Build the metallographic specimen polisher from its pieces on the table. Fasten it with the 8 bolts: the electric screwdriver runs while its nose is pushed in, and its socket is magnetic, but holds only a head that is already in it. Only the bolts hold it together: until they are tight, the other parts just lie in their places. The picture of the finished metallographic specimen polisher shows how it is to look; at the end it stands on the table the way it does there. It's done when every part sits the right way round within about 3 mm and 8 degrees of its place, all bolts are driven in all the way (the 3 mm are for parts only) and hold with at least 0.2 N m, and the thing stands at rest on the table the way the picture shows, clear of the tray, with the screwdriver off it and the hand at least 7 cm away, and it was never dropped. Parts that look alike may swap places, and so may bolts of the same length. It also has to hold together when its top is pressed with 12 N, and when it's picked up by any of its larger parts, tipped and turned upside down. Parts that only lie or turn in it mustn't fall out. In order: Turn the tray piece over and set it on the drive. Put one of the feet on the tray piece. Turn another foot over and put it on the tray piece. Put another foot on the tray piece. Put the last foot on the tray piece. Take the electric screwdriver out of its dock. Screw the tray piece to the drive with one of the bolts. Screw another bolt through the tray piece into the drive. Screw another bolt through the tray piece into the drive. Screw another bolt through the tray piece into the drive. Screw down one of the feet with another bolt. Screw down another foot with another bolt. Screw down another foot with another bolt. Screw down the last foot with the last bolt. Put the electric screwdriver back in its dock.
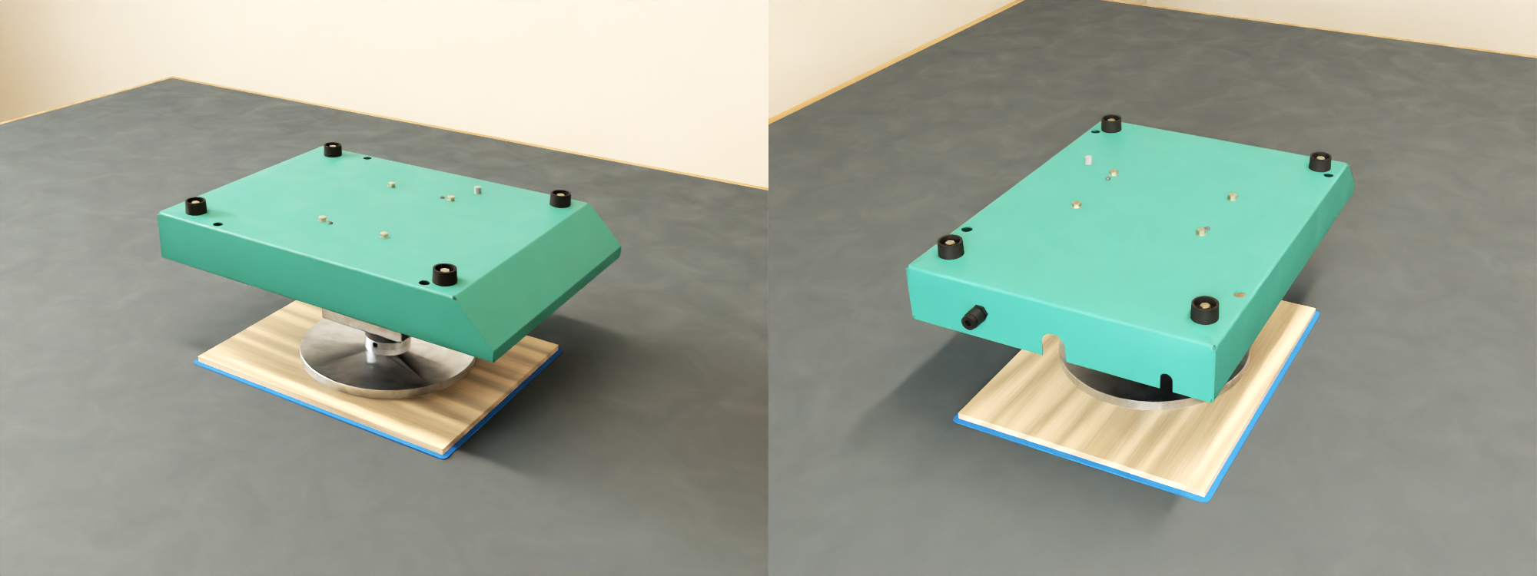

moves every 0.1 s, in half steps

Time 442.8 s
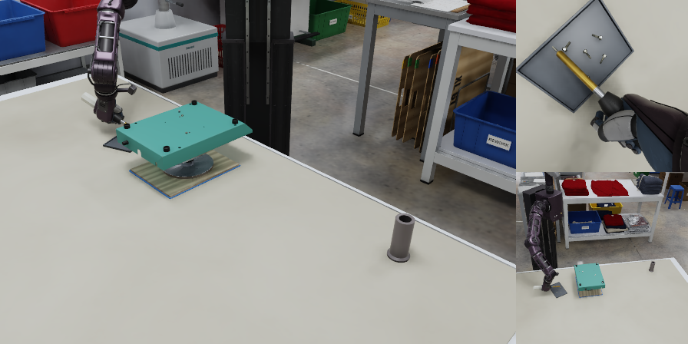C532 R391673611513558580457576452000t529553586i516531558m505529558r493526555l482525553e401581635

hold
Rm500510490
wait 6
Ri502507490r498511489
hold
hold
hold
hold
hold
Ri501507490
hold
hold
Ri500508490
hold
hold
hold
hold
Rr499511488
hold
hold
Ri501507489
hold
hold
Rr499511489
hold
hold
hold
Rm499510490
hold
hold
Ri502507490
R502500498500498500500
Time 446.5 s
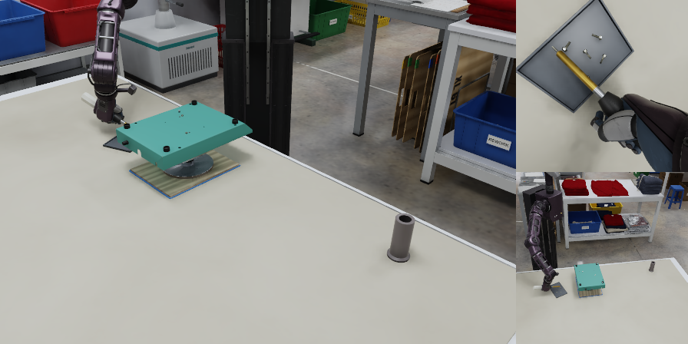C532 R391673611513558580457576452000t529553586i517531558m504529558r493526555l482525553e401581635

R501502494m500510490
R503504494500498498500
R508504497500500500500
hold
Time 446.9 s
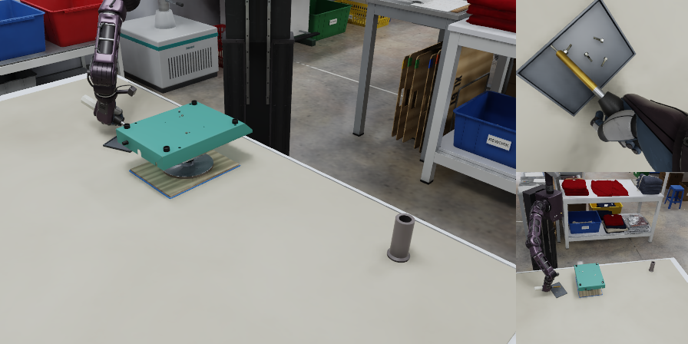C532 R392674610514558581459577452000t530553586i517531558m504529558r493526555l482525553e403583634

R504498502i501508490
hold
hold
hold
Ri500508490
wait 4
Rr498511489
hold
hold
Ri501507490
hold
R502500500
R504500500m500510490r499511489
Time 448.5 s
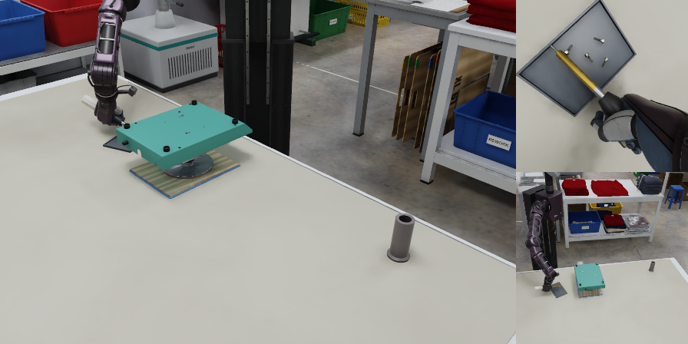C532 R392674610514558580459577452000t529553586i516531558m504529558r492526555l482525553e403583634

hold
R504498498
R504498498502498504500i502507490
hold
hold
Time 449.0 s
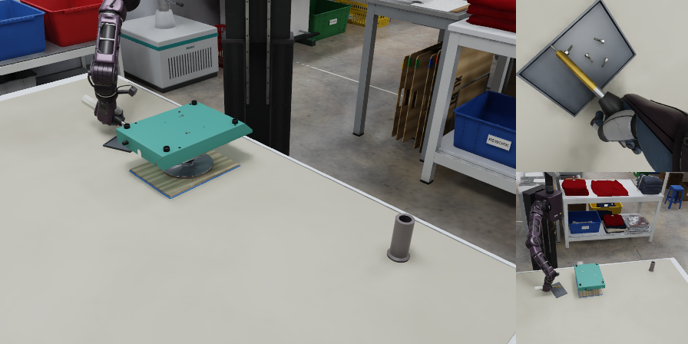C532 R392674610513558581459577452000t530553586i517531558m505529558r492526555l482525553e403583634

R504500500
hold
hold
Ri501508490
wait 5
R504498500i500508490
R502496500
R498494502
R494492505
hold
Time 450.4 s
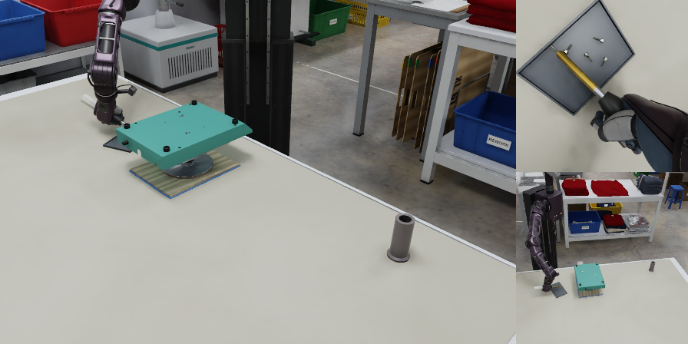C532 R391673610513557581458577452000t529553586i516531558m505529558r492526555l482525553e402582634

hold
hold
Ri501507490
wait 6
Rr499511489
hold
Ri502507489
hold
Rl498510485
hold
hold
hold
Ri501508490l499510485
hold
hold
hold
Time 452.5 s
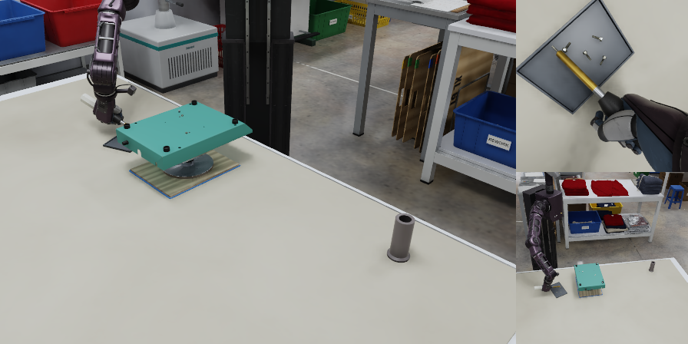C532 R391673611513557581458577452000t529553586i516531558m505529558r493526555l482525553e402582634

Ri500507490l500510484
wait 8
Ri501507489
hold
hold
hold
Rr498511489
hold
hold
hold
hold
hold
hold
Rr499511489
hold
hold
hold
hold
hold
hold
Ri501508490
R500492500l499510485
R500480500498502500500
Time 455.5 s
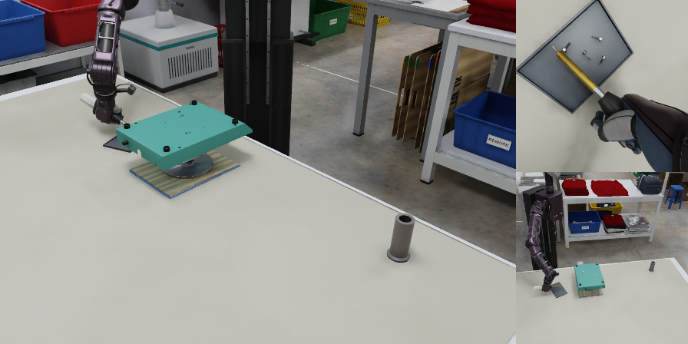C532 R391672611513557581458577452000t529553586i517531558m505529558r492526555l482525553e402582634

R498474496494506501500
R491484489488518501500m499510490
R486494477480532500500
R479500470474544500500
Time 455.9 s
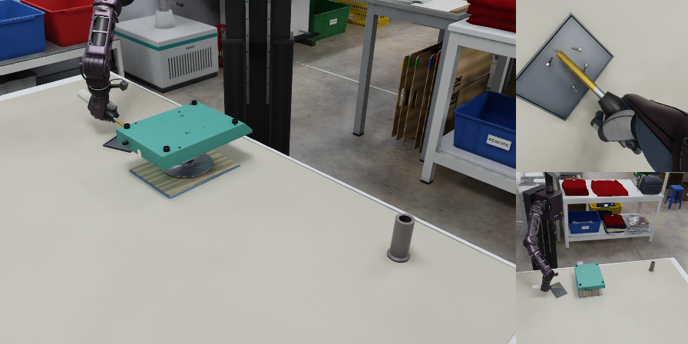C532 R389670608523563574452573452000t529553586i517531558m504529558r492526555l482525553e399579637

R475502464472550501500
R475500464474548498500
R479498470480542500500
R486498479484530501500m500510490
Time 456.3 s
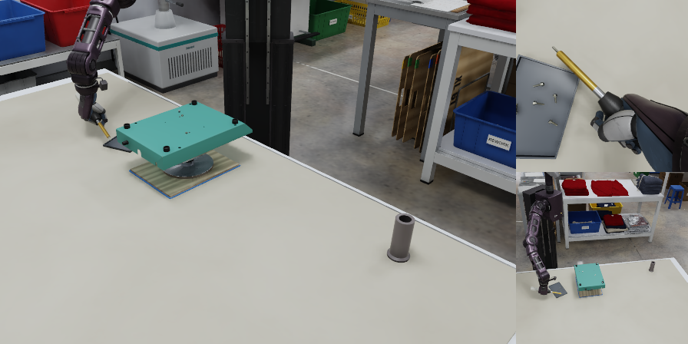C532 R384671599547575547436566460000t529553586i517531558m504529558r492526555l482525553e399581638

R491498487490520501500
R495498494494510501500
Ri502507489
hold
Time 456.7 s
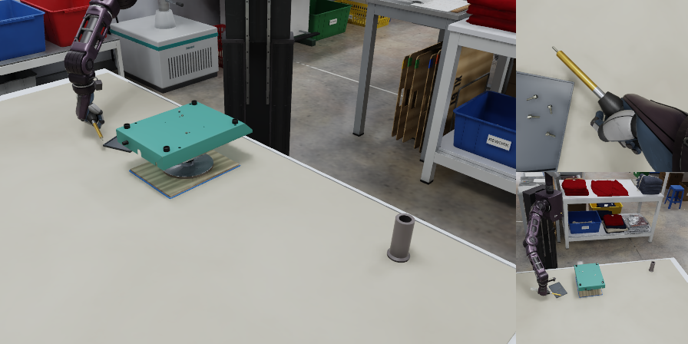C532 R383671597550576542433564462000t529553586i517531558m504529558r492526555l482525553e400581638

hold
hold
hold
Rm500510490
Ri501507489
hold
hold
hold
hold
Ri500507490
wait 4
Rl499510484
hold
hold
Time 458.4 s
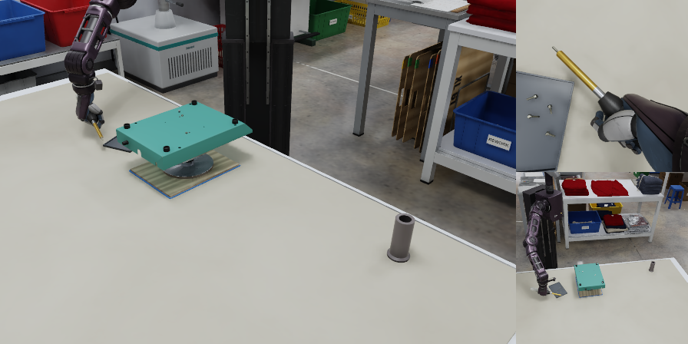C532 R383671597550576542433564462000t529553586i516531558m505529558r492526555l482525553e399581638

hold
hold
hold
Ri501507489
hold
hold
hold
hold
hold
hold
hold
hold
hold
Rr499511488
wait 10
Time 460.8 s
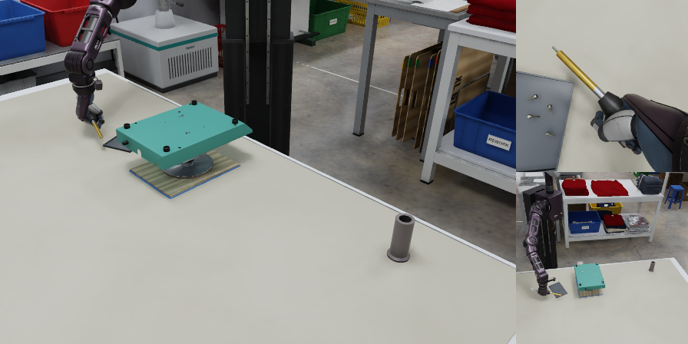C532 R383671597550576542433564462000t529553586i517531558m505529558r493526555l482525553e400581638

Rr498511489
hold
hold
Rl500510484
Ri502507490
Rr499511489
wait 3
Ri501507490
Rl499510485
R502496500
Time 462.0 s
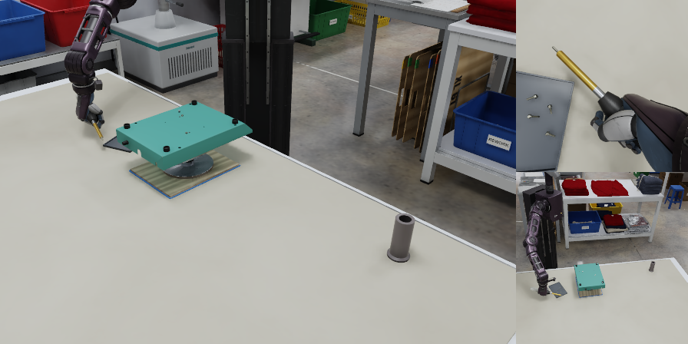C532 R383671597550576542433564462000t530553586i517531558m505529558r492526555l482525553e400581638

R502482496498496502500
R501466490494488505500i500507490
R502448476489476511500e473454509
R503434462483466516500
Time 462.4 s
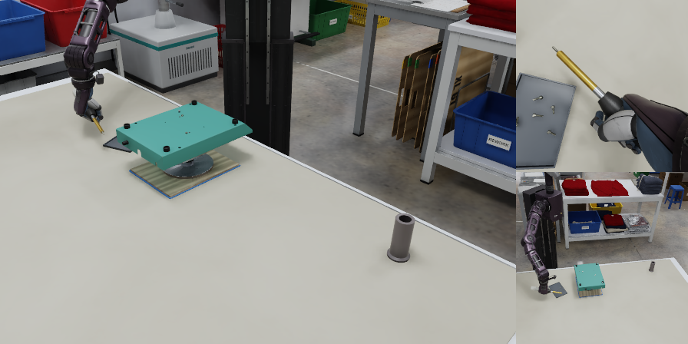C532 R383667595545578543434562457000t530553586i517531558m505529558r492526555l482525553e396576639

R507434449480456518500
R511442439478448520500
R514450434476446520500
R518452430474444520500
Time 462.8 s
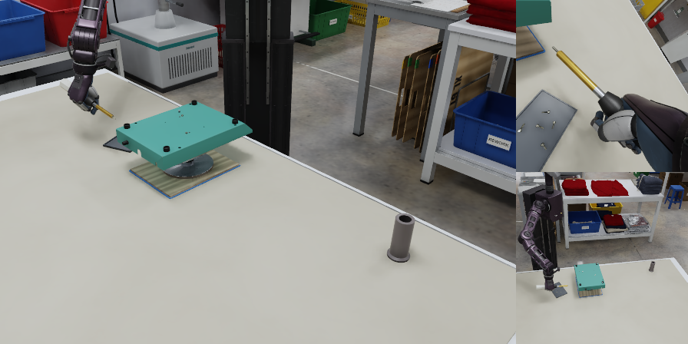C532 R383653582515591540450542424000t529553586i516531558m505529558r492526555l482525553e393568640

R524454430474446520500
R530456429474446520500
R536456428472446521500
R538456428472446521500
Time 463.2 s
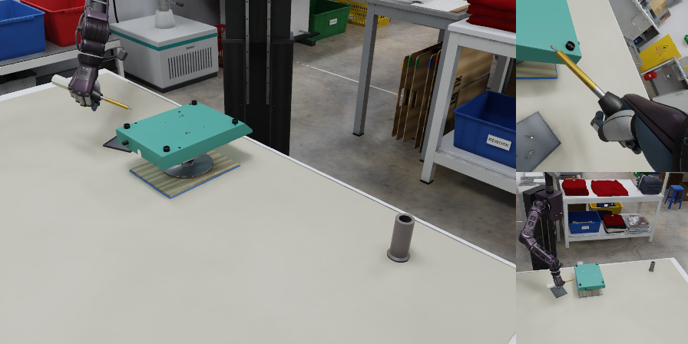C532 R388644565487597522482519404000t529553586i516531558m505529558r492526555l482525553e393566638

R544454432472446521500
R548454433472448521500e505490486
R555452437470448523500
R559450440470448523500i501507490
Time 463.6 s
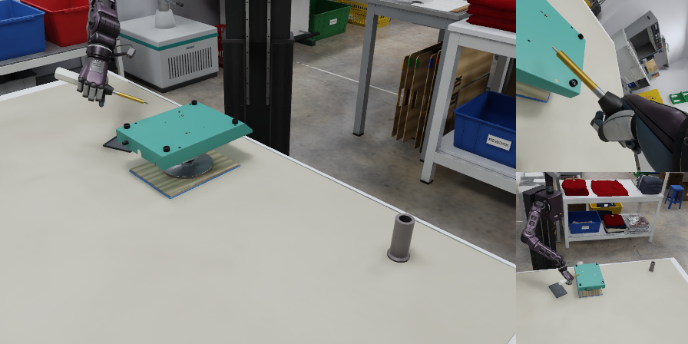C532 R397635549468595493520499402000t529553586i516531558m505529558r492526555l482525553e395565635

R565450444470448521500
R570450448470448521500m500509489
R574450455468448521500
R579450459468448521500
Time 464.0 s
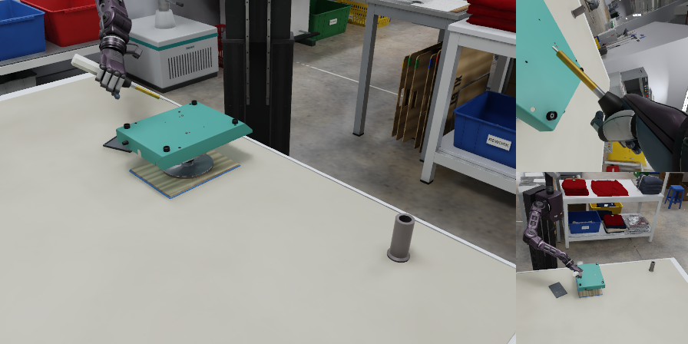C532 R411624536463583459557485419000t529553586i517531558m505529558r492526555l482525553e396565632

R579452467468450523500
R582452470466450523500
R586454476466450521500
R587458484466452521500
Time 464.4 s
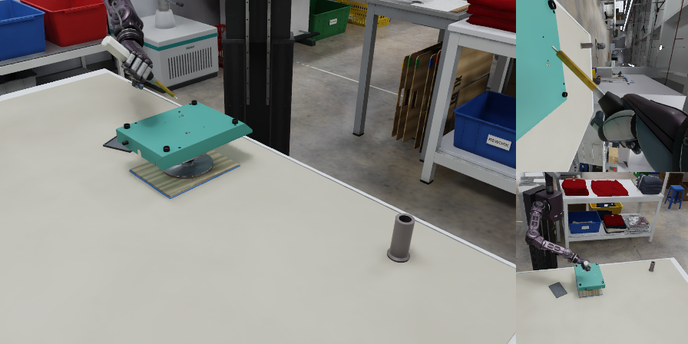C532 R426615529470566431582481446000t529553586i517531558m505529558r492526555l482525553e399567629

R587460490466452523500
R586464496466452523500m500510490
R589470504464452523500
R587478512464452523500i502507489
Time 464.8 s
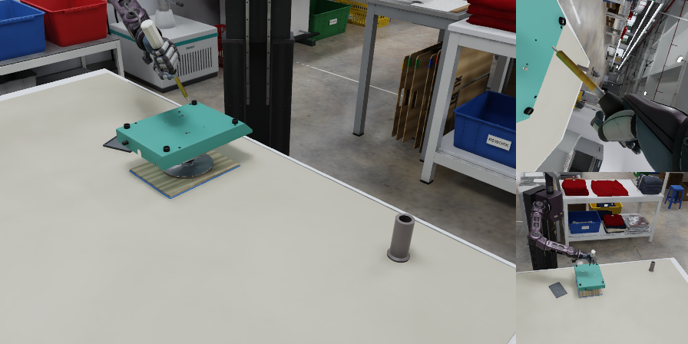C532 R445607526489541410598488483000t529553586i517531558m505529558r492526555l482525553e402570627

R584490518464452521500m499510490
R580502523464454521500
R570522524468460519500
R556538523473468516500
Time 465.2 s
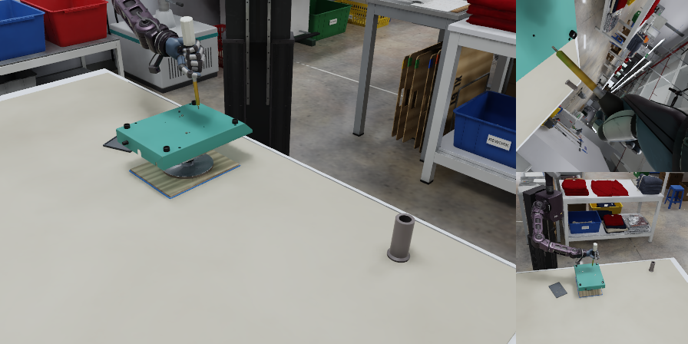C532 R465606530520513403597507521000t530553586i517531558m504529558r492526555l482525553e407577624

R535544515483480510500i501507490
R517536509
R504522504
hold
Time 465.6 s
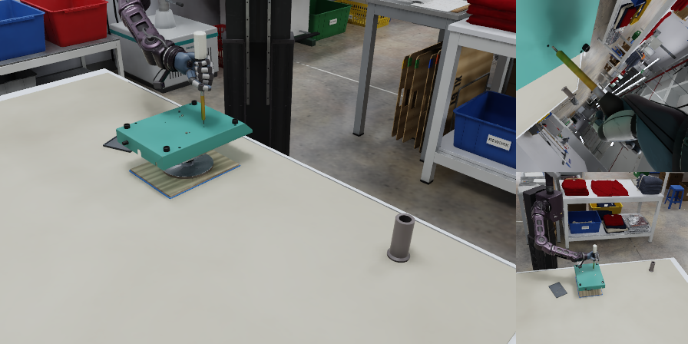C532 R470614532528506404595514529000t530553586i517531558m504529558r492526555l482525553e411583624

R502498502502500502500
hold
Ri500508490
hold
hold
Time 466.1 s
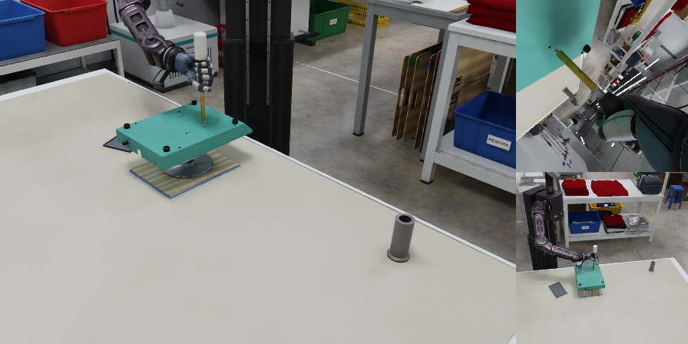C532 R470614531528507404595514529000t529553586i516531558m504529558r492526555l482525553e411583624

hold
Rm500510491
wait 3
Rm500510490
R504498500i501507489l499510485
R504500498
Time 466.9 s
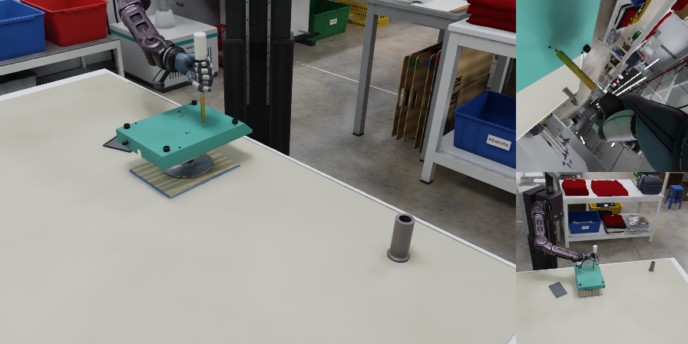C532 R470614531528507404595514529000t529553586i516531558m505530558r492526555l482525553e411583624

R504502496
R504502498
R504502500
R502502502
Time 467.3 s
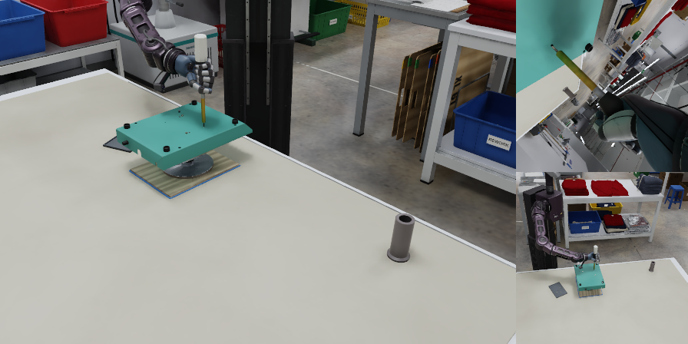C532 R470615530528507404595514529000t529553586i517531558m505530558r492526555l482525553e412583623

hold
R502502504
hold
R501502506
R500502502502500500500
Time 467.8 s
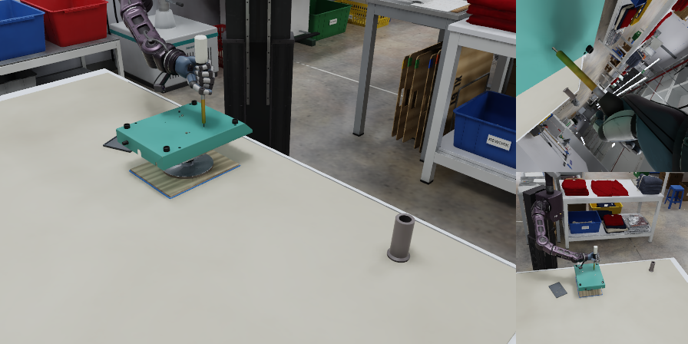C532 R470616531528507404595514529000t529553586i517531558m505530558r492526555l482525553e412584623

R500498498
R504496500i502507490
R508496503
hold
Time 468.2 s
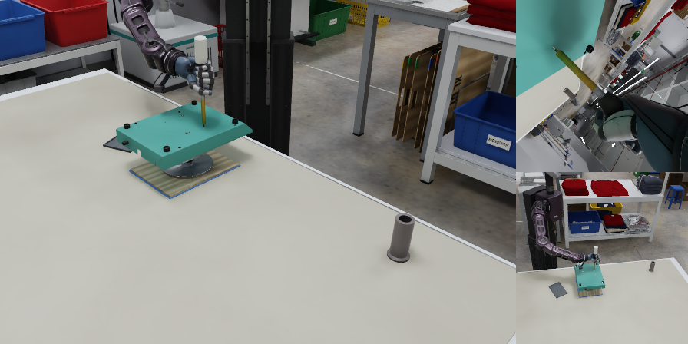C532 R470616530528508404595513529000t530553586i517531558m505530558r492526555l482525553e413584623

R501498506
R498498504
R500500502
Ri501507489
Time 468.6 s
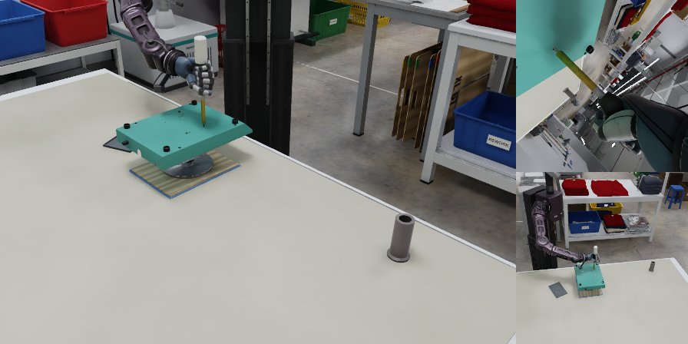C532 R470616530528507404595514529000t530553586i517531558m505530558r492526555l482525553e413584623

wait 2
R502496502i500507490
hold
R502498502
R502502502
R502506502
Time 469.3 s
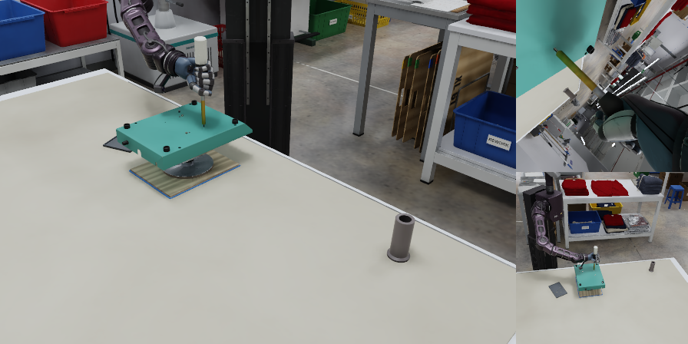C532 R470617530528508404595513529000t529553586i516531558m505530558r492526555l482525553e413584623

R502506504
R502506504
R502508502
R502508502m500509489
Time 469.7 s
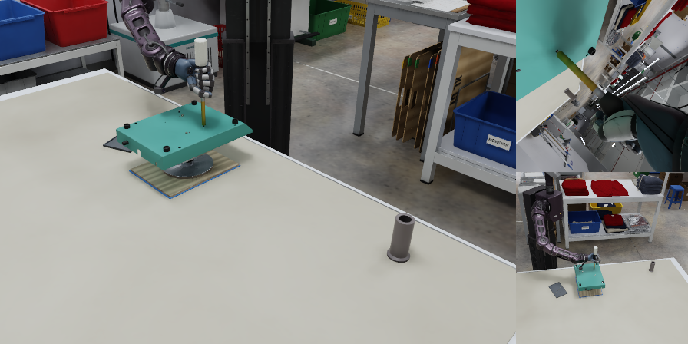C532 R470618530528508404595514529000t529553586i516531558m505530558r492526555l482525553e414585623

hold
hold
hold
R502506504
